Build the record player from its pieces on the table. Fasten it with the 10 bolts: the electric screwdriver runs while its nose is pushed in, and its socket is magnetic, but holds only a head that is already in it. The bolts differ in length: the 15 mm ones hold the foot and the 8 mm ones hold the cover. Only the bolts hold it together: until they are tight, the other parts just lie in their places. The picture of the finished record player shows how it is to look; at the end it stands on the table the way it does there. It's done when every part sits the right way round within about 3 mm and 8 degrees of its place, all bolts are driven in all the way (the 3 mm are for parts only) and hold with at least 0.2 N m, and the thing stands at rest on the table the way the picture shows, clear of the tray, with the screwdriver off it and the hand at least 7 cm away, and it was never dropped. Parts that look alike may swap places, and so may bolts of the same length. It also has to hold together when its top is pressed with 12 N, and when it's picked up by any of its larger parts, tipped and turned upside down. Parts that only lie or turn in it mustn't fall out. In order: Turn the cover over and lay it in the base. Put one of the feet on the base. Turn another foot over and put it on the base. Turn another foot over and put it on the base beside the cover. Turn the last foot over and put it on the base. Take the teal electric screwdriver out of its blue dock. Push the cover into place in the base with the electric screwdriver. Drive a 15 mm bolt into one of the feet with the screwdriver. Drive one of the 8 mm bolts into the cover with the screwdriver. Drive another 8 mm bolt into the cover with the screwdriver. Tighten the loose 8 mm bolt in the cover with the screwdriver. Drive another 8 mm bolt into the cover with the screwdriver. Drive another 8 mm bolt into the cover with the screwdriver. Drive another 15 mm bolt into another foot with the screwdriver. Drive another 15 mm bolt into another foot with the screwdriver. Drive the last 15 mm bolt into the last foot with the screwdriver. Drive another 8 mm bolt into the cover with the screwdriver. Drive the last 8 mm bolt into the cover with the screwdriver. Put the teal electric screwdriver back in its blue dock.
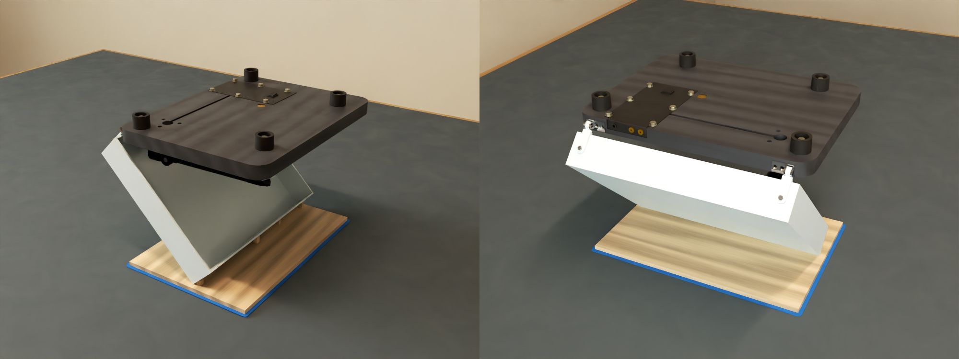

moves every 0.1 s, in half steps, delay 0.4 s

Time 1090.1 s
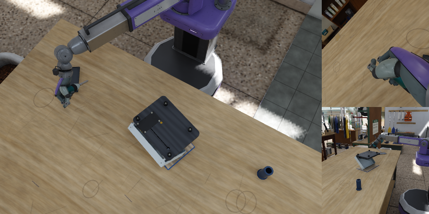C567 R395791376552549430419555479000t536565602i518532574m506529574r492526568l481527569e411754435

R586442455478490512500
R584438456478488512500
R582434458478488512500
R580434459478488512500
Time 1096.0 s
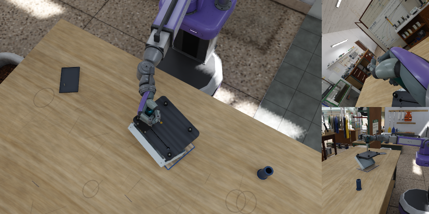C567 R493738335569503428428495431000t536565602i518532574m506529574r491526568l481527569e487744415

R501498504
R501500504r500500497
hold
R500500502r499500497
R500500502
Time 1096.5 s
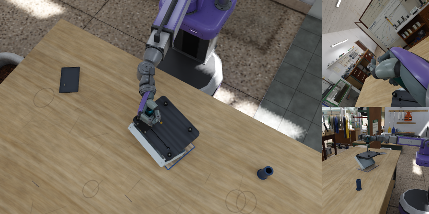C567 R493739335569503428428495431000t536565602i518532574m506529574r492526568l481527569e487745415

hold
R499500502
hold
hold
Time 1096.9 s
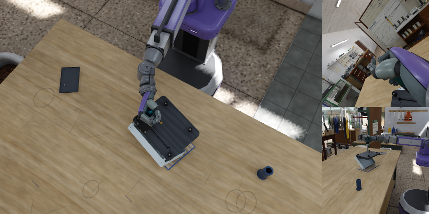C567 R494740336569503428428495431000t536565602i518532574m506529574r492526568l481527569e487745415

R499498502
hold
hold
hold
hold
Rl501500484
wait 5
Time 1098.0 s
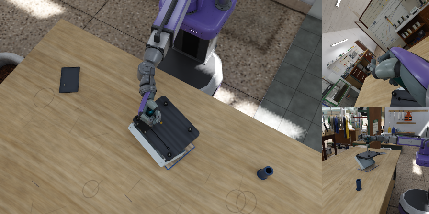C567 R494740336569504428428495431000t536565602i518532574m506529574r492526568l481527569e487745415

Rr500501497
Rl502500483
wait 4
R499502502
R499504502r500500496
R499504502
hold
R499502502
R499504502
Rt498501500
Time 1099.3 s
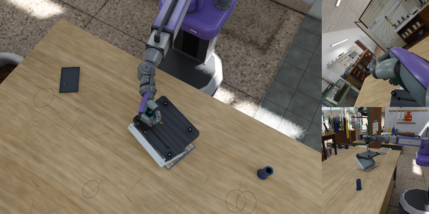C567 R494740336569504428428495431000t536565602i518532574m506529574r492526568l481528569e487745415

hold
Rt498501499
R499502502r499499497
R499504502
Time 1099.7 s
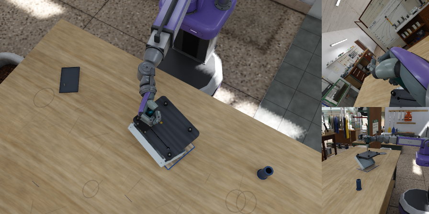C567 R494741336569504428428495431000t536565602i518532574m506529574r492526568l481528569e487745415

Rt498502499
hold
Rr499500497
R499502502t498502500
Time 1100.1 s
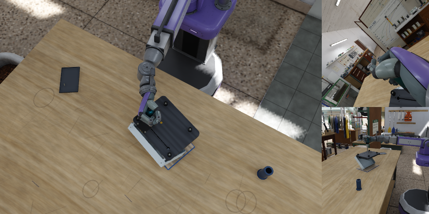C567 R494741336569504428428495431000t535565602i518532574m506529574r492526568l481528569e487746415

R499504502l501499484
hold
hold
Rt497502499
